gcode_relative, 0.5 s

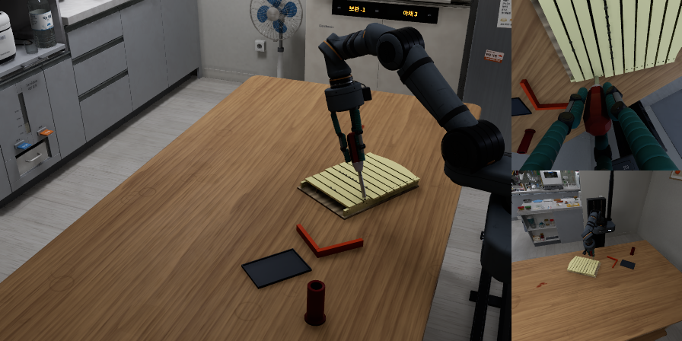R 518 -220 154, -30 18 -94, -8 -98 -17, 32. Base. Camera 192 1249 945, 34 -80 -49, -92 -39 -2

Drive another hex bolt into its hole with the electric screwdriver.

G91 G1 X-11.6 Y-11.7 Z14.0 A-3.4 B-5.3 C0.1 S19.8
